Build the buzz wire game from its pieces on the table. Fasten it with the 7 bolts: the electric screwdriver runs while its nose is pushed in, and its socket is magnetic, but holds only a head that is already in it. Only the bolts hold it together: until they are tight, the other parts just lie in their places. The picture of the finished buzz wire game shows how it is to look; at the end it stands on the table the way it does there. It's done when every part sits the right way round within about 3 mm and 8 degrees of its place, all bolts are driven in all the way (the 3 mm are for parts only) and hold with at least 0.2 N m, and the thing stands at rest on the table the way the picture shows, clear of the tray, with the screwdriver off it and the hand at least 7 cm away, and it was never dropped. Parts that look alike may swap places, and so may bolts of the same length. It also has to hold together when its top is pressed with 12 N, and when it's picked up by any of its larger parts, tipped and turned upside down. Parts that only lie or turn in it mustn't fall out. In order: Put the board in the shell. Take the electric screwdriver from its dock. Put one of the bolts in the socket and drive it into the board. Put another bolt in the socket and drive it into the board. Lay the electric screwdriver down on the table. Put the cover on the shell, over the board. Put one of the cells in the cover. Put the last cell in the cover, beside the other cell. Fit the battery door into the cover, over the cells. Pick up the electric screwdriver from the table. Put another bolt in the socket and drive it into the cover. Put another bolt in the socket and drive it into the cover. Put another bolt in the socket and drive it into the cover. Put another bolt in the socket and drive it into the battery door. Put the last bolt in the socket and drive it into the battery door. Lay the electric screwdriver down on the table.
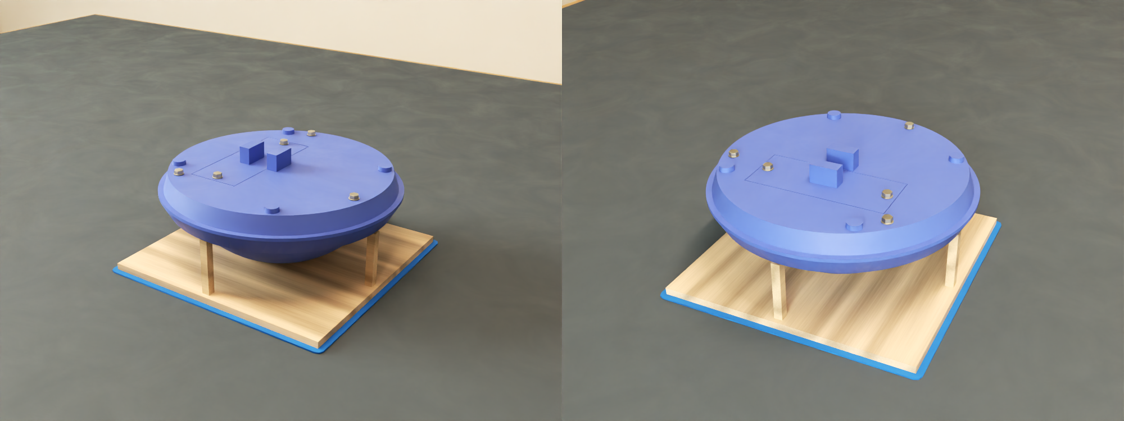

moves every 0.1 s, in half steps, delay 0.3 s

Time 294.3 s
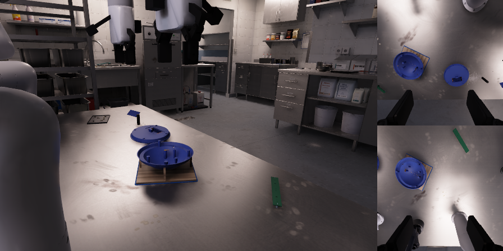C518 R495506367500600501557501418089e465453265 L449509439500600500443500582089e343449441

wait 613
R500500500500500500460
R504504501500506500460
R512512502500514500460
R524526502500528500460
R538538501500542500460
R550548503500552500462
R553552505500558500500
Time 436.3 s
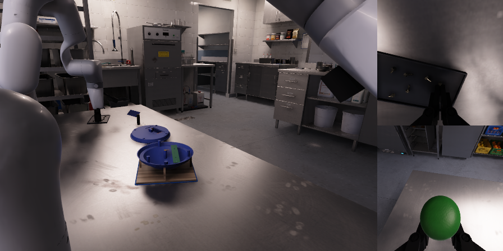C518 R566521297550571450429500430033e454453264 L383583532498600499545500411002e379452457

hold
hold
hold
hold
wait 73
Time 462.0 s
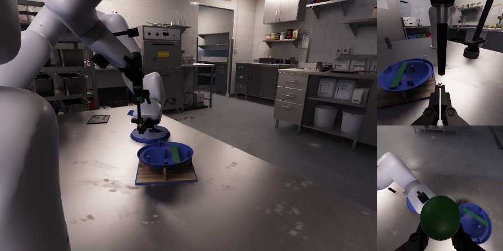C518 R458519436552571548568500427033e454447309 L460565439492523403400499508002e410470461

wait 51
R498504499
R498514499
R500520497
R501516498
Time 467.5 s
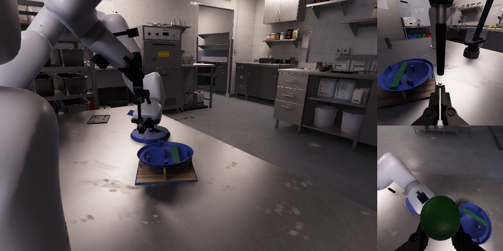C518 R458519435552571548568500427033e454447309 L460565439492523403400499508002e410470461

R502510501
R500508500
R501504498
R498502499
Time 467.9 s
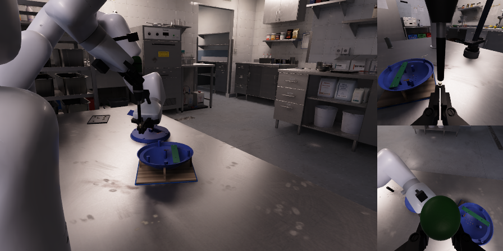C518 R458523435552570548568500427033e453447310 L460565439492523403400499508002e410470461

R500502500
hold
R500502500
R500502500
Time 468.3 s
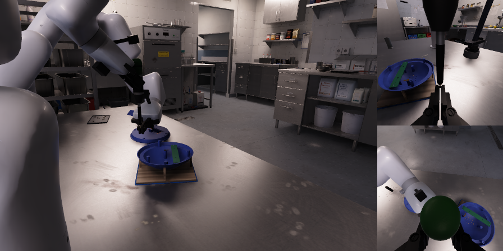C518 R458524435552571548568500427033e453447310 L460565439492523403400499508002e410470461

L500498500500504500500
L500498500500510500500
L503498500500512500500
L503500500500512500500
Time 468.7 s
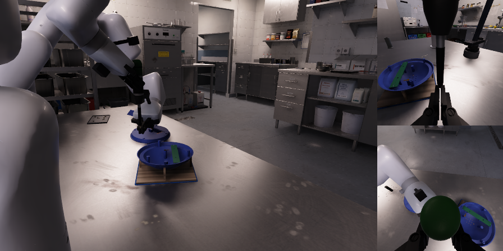C518 R458525435552570548568500427033e453447310 L460565439492523403400499508002e410470461

L502500501498510499500
hold
R500500500 L499500502500500500500
L500498500
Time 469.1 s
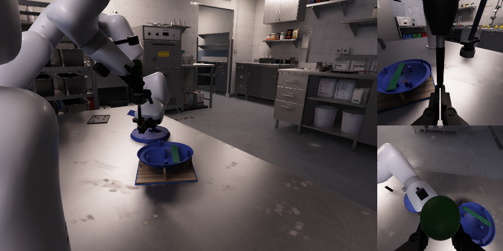C518 R458525435552570548568500427033e453447310 L460565440483524404401499517002e412472461

hold
hold
hold
hold
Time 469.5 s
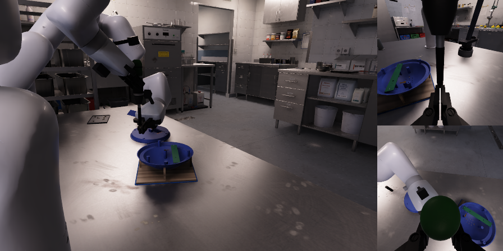C518 R458525435552570549568501427033e453447310 L460565440483523404402499518002e412472461

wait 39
L500500500500500500514
L500500500500500500504
hold
hold
R500492500
R500480500
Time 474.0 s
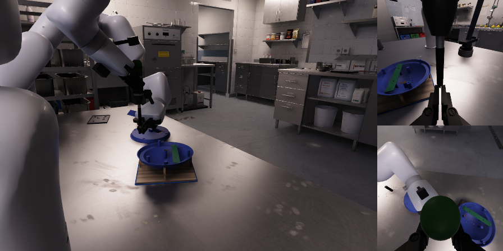C518 R458525435552571548568500427033e453447311 L460565439483524404402500518009e412472461

R507474495500502500500
R530484483500510500500
R558500465500520500500
R575510453500526500500
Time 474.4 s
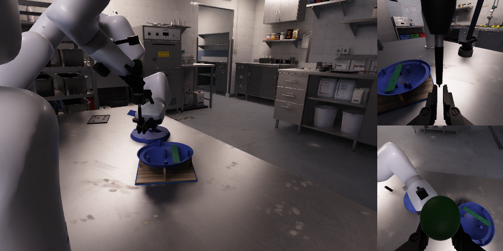C518 R458524435552571548568500427033e454447310 L460565440483523404402500518010e412472461

R579510449500526500500
R582510449498526499500
R575508453498526499500e518498484
R556510464500520500500
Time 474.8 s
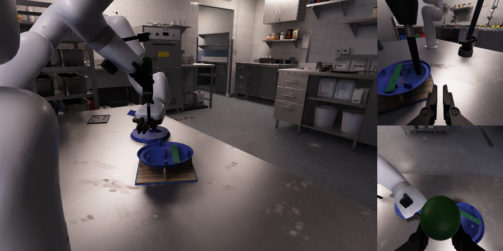C518 R469523429557571541558501419033e456446306 L460565440483523404402500518010e412472461

R540512471500514500500
R524516484500508500500
R512520492500504500500
R503524497498502499500
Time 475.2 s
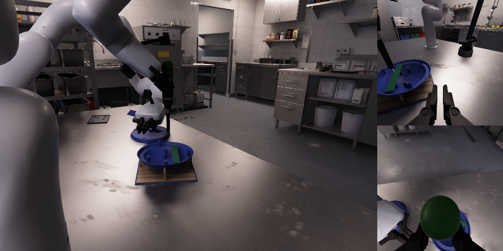C518 R485525419564571530543500410033e459446302 L460565440483523404402499518010e412472461

R500522500
R496520502
R499518502
hold
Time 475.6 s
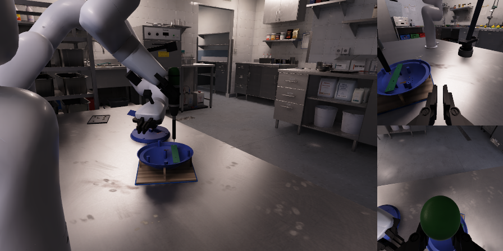C518 R488530416565571527539500408033e459446303 L460565440483523404402500518010e412472461

R500500500
hold
hold
hold
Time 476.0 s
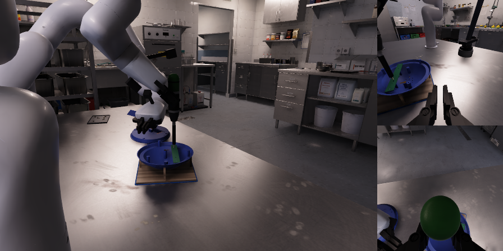C518 R488534417565571527539499408033e458446305 L460565440483523404402500518010e412472461

hold
hold
hold
hold
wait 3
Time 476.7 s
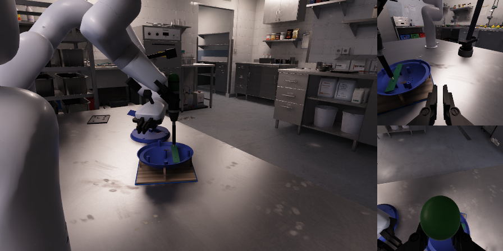C518 R488534417565571527539500408033e458446305 L460565440483523404402500518010e412472461

hold
hold
hold
hold
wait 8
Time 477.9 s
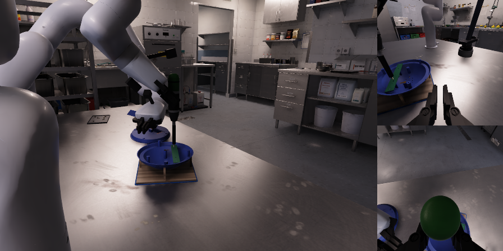C518 R488534417565571527539500408033e458446305 L460565440483523404402500518010e412472461

hold
hold
hold
hold
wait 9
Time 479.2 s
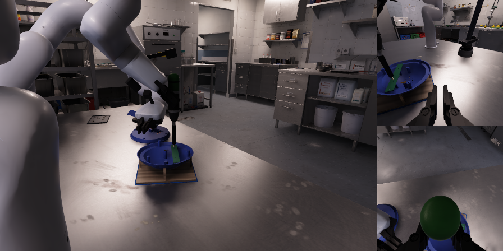C518 R488534417565571527539500408033e458446305 L460565440483523404402500518010e412472461

hold
hold
hold
hold
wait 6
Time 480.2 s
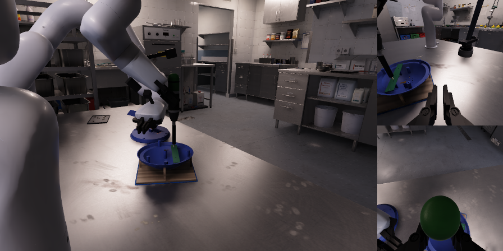C518 R488534417565571527539500408033e458446305 L460565440483523404402500518010e412472461

R500500500
R500502500
R500504500
R502504501
R502504501
hold
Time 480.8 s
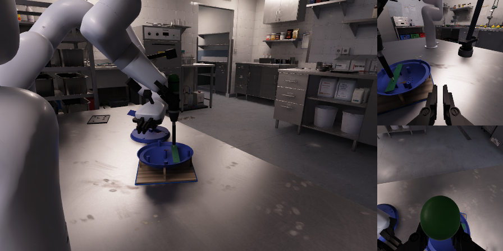C518 R488534417565571527539500408033e458446305 L460565440483523404402500518010e412472461

R500500500
hold
R498500499
hold
R498500499
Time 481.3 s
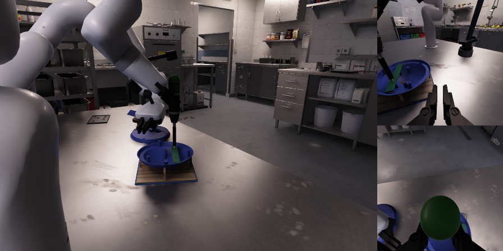C518 R488535417565571527539500408033e458446306 L460565440483523404402500518010e412472461

hold
R502500501
hold
R502500501
hold
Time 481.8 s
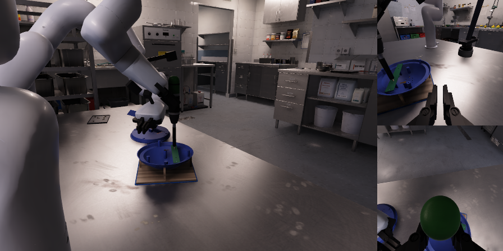C518 R488536417565571527539500408033e458446306 L460565440483523404402500518010e412472461

R500500500
R498500499
R498502499501500498500
R500504500
hold
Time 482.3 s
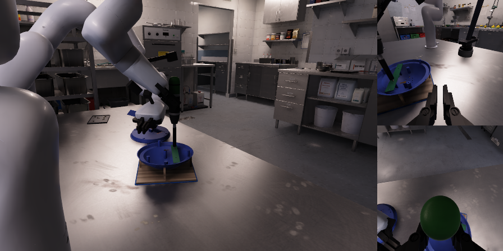C518 R489536417565571527539500408033e458446306 L460565440483523404402500518010e412472461

hold
hold
hold
hold
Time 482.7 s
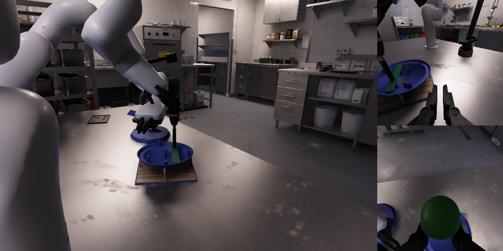C518 R488537417565571527539500408033e458446306 L460565440483523404402500518010e412472461

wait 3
R502498501
R503498503
hold
R503500503
R502500501
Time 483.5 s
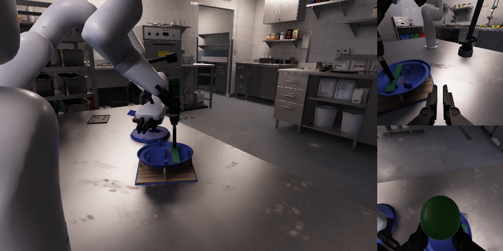C518 R489537417565571527539500408033e458446306 L460565440483523404402500518010e412472461

R498500499
R497500495
R495498496
R497498497
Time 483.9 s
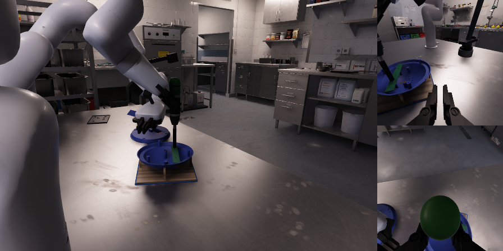C518 R489537417565572527539499408033e458446307 L460565440483523404402500518010e412472461

hold
R497498500
R498498506
hold
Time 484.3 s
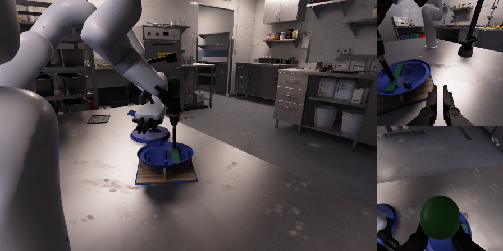C518 R488537416565571528539500408033e458446306 L460565440483523404402500518010e412472461

hold
R500498500
R501498498
R503498497
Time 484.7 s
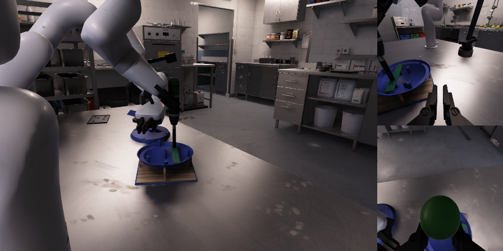C518 R488537417566571527539499408033e457446307 L460565440483523404402500518010e412472461

R505498497
hold
hold
R500500500
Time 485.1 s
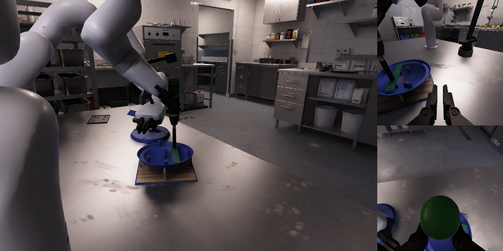C518 R488537417565571527539500408033e458446306 L460565440483523404402500518010e412472461

R499500502
R497500503
hold
hold
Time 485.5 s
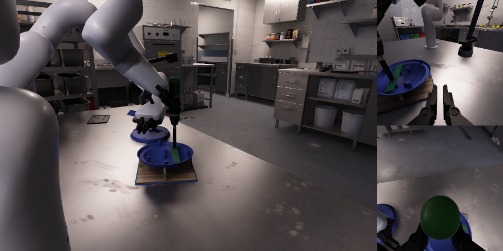C518 R489537417565571527539500408033e458446306 L460565440483523404402500518010e412472461

hold
hold
hold
hold
hold
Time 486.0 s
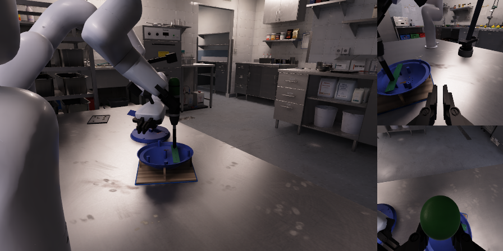C518 R488537417565571527539499408033e457446307 L460565440483523404402500518010e412472461

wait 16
R500500500 L502498504
R500504500 L503490515
R500508500 L502484533503498500500
R500510500 L493486552508492499500
R500510500 L483494567515486497500e476478501
L470506579525476498500
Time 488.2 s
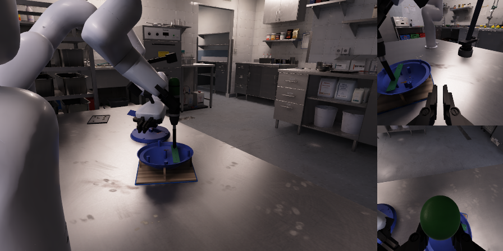C518 R488537417565571527539499408033e457446307 L460564441482523404402499518010e412472461

L464510584531472497500
R501510498 L457512592534470500500
L457512589534470503500
R500510497 L452510592535468505500
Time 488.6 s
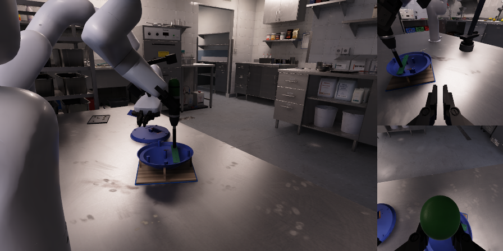C518 R488538417565571527539499408033e457446307 L456563457496538408400500504010e404465461

R500510497 L444510589533468507500
R500512497 L441508586535468508500
L439508579532472508500
R501512498 L433510577532470511500
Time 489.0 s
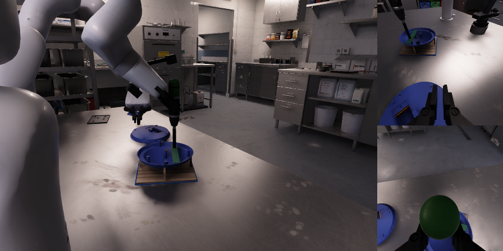C518 R488538417565571527539500408033e457446307 L447565474513557419401499484010e396459459

L429510579533470514500
L436510574530472517500
R501510498 L433510577530470517500
L433508577529470519500
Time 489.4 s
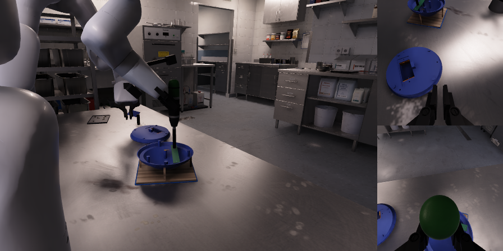C518 R488538417566570527539500408033e457447308 L433568493526576440408500460010e385452455

L432508579527470520500
L434508576526470522500
L433508577525470523500
L435510578524470525500e513504506
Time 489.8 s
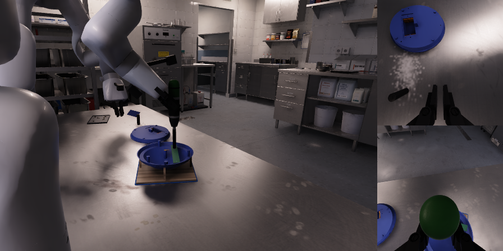C518 R488538417565571527539499408033e457447308 L418570510526590464420499441010e377450451

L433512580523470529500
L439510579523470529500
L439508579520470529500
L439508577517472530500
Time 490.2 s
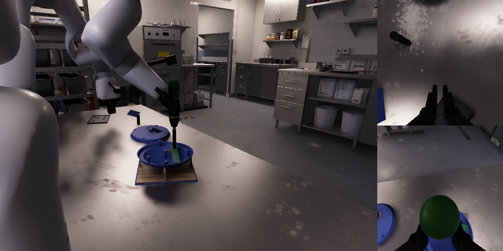C518 R488538417565571527539499408033e457447308 L401572529514598488438499422010e378450452

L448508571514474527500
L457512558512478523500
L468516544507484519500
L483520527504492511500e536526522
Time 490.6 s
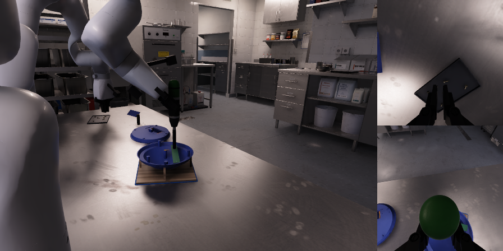C518 R488539417565571527539499408033e457447308 L389573544496600502454500411010e384453457

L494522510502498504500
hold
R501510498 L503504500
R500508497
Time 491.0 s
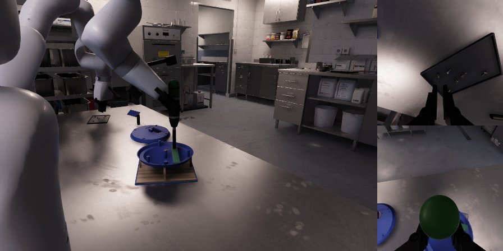C518 R488539417565570527539499408033e457447308 L381577554482598506466499406010e394460463

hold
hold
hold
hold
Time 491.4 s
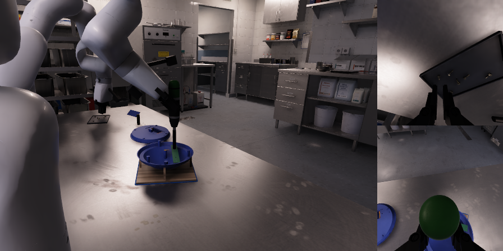C518 R488539417565570527539500408033e457447308 L381578554482598506466500406010e394460463

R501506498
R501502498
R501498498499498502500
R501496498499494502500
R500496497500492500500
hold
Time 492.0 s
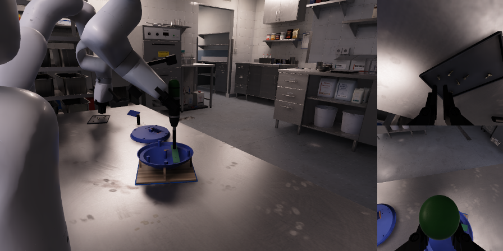C518 R488538417565571528539500408033e457446307 L381578554482598506466500406010e394460463

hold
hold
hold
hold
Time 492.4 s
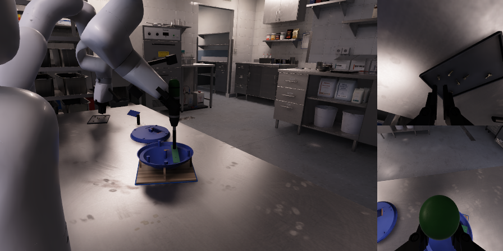C518 R489538417564571530543500410033e458446306 L381578554482598506466500406010e394460463

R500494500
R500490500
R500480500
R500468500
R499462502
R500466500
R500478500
